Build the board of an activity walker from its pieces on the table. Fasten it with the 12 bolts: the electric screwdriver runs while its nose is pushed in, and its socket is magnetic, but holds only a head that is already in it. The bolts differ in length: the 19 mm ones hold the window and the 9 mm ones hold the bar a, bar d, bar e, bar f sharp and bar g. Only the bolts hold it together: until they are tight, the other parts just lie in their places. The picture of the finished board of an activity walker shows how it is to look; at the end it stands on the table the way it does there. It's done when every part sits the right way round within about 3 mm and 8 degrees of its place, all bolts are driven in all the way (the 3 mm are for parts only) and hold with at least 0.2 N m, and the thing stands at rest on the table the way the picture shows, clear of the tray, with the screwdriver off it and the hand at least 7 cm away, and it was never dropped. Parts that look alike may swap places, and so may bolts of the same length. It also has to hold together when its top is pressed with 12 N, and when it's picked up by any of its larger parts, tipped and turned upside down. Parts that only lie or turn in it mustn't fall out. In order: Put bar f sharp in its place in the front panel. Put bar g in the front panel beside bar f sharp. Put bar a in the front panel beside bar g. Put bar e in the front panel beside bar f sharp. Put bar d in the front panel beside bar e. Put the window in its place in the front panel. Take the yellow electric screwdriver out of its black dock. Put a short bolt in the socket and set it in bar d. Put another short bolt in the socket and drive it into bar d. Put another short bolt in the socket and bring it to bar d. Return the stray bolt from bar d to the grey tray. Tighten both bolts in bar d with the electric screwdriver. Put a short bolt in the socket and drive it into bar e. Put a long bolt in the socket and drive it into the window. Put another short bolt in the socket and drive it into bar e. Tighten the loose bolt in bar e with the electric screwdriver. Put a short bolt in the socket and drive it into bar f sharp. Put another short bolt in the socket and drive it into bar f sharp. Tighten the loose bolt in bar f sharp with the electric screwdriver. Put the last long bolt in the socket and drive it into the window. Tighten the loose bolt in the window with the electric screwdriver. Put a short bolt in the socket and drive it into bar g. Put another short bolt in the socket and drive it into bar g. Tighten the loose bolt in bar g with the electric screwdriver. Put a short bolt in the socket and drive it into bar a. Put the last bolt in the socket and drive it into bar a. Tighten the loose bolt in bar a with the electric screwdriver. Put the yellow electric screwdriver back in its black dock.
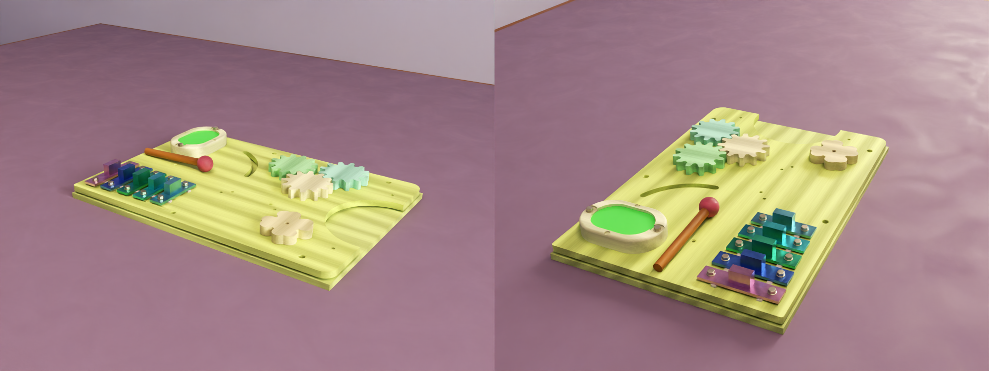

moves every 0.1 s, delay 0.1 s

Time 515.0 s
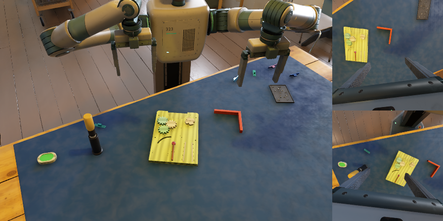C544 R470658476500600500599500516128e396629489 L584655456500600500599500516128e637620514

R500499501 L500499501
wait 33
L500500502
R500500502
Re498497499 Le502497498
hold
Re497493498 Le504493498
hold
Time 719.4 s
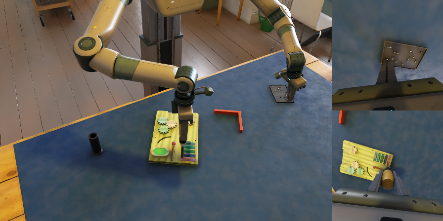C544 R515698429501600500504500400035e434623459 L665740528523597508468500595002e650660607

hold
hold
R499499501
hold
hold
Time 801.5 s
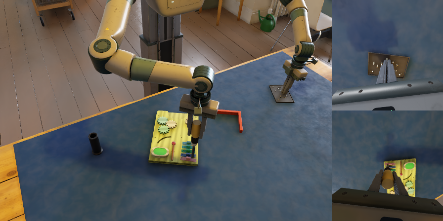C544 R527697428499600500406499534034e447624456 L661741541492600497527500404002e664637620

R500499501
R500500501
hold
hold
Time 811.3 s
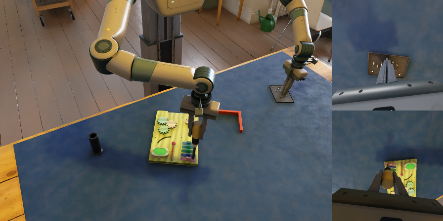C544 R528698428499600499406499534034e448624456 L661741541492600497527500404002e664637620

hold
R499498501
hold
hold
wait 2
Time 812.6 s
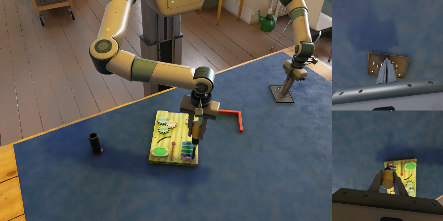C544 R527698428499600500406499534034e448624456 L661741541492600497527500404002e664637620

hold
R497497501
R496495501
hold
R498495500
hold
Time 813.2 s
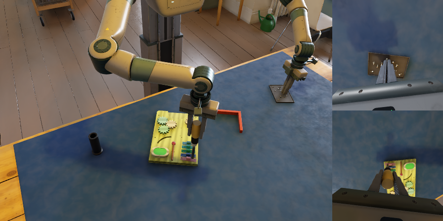C544 R527697428499600500406499534034e447624456 L661741541492600497527500404002e664637620

hold
R500498501
hold
R501498501
hold
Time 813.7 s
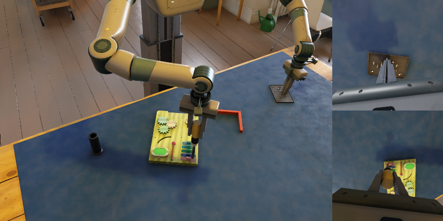C544 R527697428499600500406499534034e447624456 L661741541492600497527500404002e664637620

hold
R500499501
R500500501
R500501501
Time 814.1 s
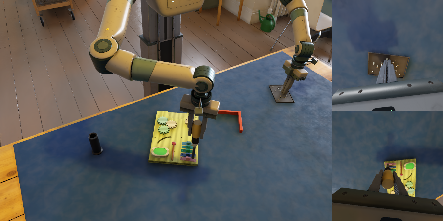C544 R527697428499600500406499534034e448624456 L661741541492600497527500404002e664637620

hold
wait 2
R498499500
R499499500
hold
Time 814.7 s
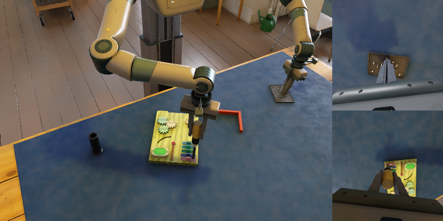C544 R528698428499600500406499534034e448624456 L661741541492600497527500404002e664637620

R500499501
hold
hold
R499499501
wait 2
R498500501
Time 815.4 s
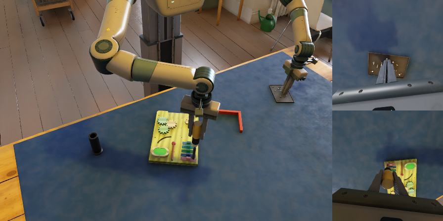C544 R528698428499600500406499534034e448624456 L661741541492600497527500404002e664637620

hold
R499501501
R499498501
hold
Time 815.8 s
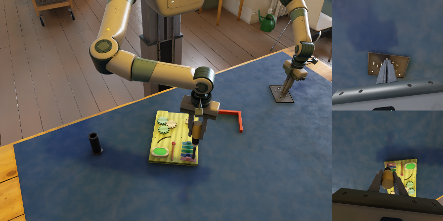C544 R528698428499600499406499534034e448624456 L661741541492600497527500404002e664637620

hold
hold
hold
hold
hold
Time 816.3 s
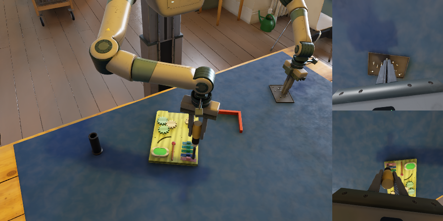C544 R528698428499600500406499534034e448624456 L661741541492600497527500404002e664637620

hold
hold
hold
hold
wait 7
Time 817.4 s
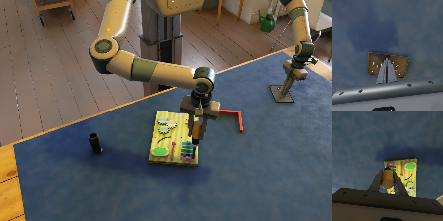C544 R528698428499600500406499534034e448624456 L661741541492600497527500404002e664637620

hold
hold
hold
hold
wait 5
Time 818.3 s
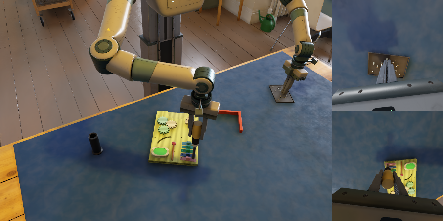C544 R528698428499600500406499534034e448624456 L661741541492600497527500404002e664637620

hold
hold
hold
hold
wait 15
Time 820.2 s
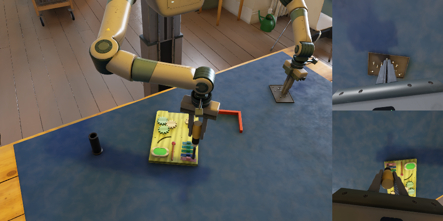C544 R528698428499600500406499534034e448624456 L661741541492600497527500404002e664637620

hold
hold
hold
hold
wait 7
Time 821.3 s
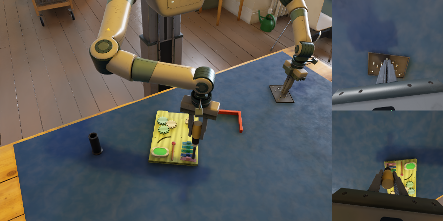C544 R528698428499600500406499534034e448624456 L661741541492600497527500404002e664637620

hold
hold
hold
hold
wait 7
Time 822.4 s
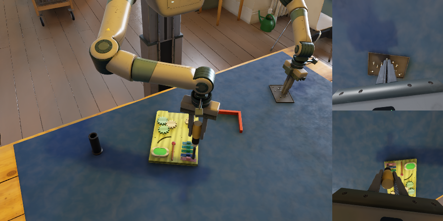C544 R528698428499600500406499534034e448624456 L661741541492600497527500404002e664637620

hold
hold
hold
hold
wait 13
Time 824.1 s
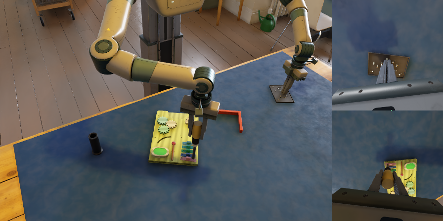C544 R528698428499600500406499534034e448624456 L661741541492600497527500404002e664637620

hold
hold
hold
hold
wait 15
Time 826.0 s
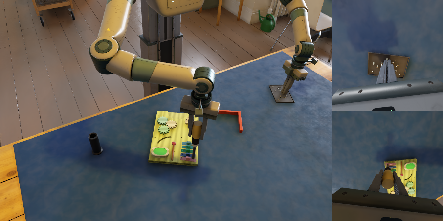C544 R528698428499600500406499534034e448624456 L661741541492600497527500404002e664637620

hold
hold
hold
hold
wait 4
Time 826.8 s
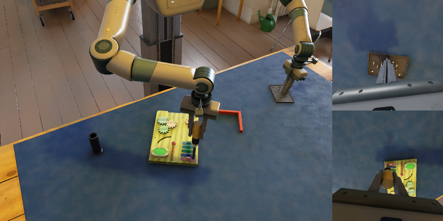C544 R528698428499600500406499534034e448624456 L661741541492600497527500404002e664637620

hold
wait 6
R499498500
R499497500
R499496500
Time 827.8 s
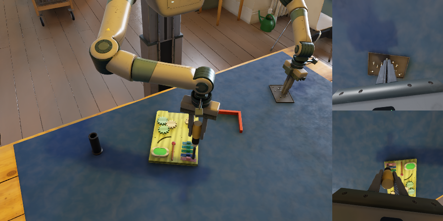C544 R528698428499600500406499534034e448624456 L661741541492600497527500404002e664637620

R499495501500500499500
R500495501
R500495501499500499500
R501496500499500499500
